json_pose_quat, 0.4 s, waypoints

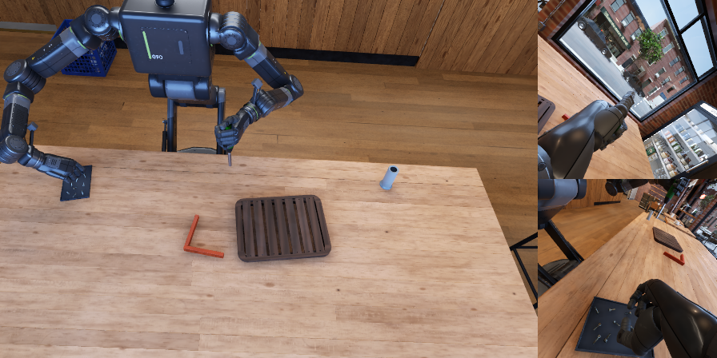R 410 -319 806, -23 0 -97, 3 100 0, 6, tips 17 32 105, 18 62 106, 6 43 71, -10 40 63, -21 39 57. L 419 175 1073, 25 -97 0, -97 -25 0, 0, tips 66 -94 79, 22 -43 78, 5 -41 77, -12 -39 75, -29 -50 79. Base. Camera 1212 330 1881, -61 3 -79, -2 100 6
{"right": {"position": [0.410, -0.319, 0.806], "rotation": [0.116, -0.015, -0.993, 0.001], "gripper": 0.006, "thumb": [0.017, 0.032, 0.105], "index": [0.018, 0.062, 0.106], "middle": [0.006, 0.043, 0.071], "ring": [-0.010, 0.040, 0.063], "little": [-0.021, 0.039, 0.057]}, "left": {"position": [0.419, 0.175, 1.073], "rotation": [0.432, 0.559, -0.432, 0.560], "gripper": 0.000, "thumb": [0.066, -0.094, 0.079], "index": [0.022, -0.043, 0.078], "middle": [0.005, -0.041, 0.077], "ring": [-0.012, -0.039, 0.075], "little": [-0.029, -0.050, 0.079]}, "base": [0.000, 0.000, 0.000]}

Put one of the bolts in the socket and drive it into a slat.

{"right": {"position": [0.413, -0.325, 0.797], "rotation": [0.107, -0.023, -0.994, -0.003], "gripper": 0.000, "thumb": [0.018, 0.037, 0.104], "index": [0.018, 0.057, 0.106], "middle": [0.006, 0.043, 0.066], "ring": [-0.010, 0.040, 0.058], "little": [-0.021, 0.039, 0.054]}, "left": {"position": [0.420, 0.176, 1.073], "rotation": [0.430, 0.561, -0.433, 0.559], "thumb": [0.064, -0.095, 0.079], "index": [0.022, -0.044, 0.072], "middle": [0.005, -0.042, 0.072], "ring": [-0.012, -0.040, 0.072], "little": [-0.029, -0.049, 0.078]}}
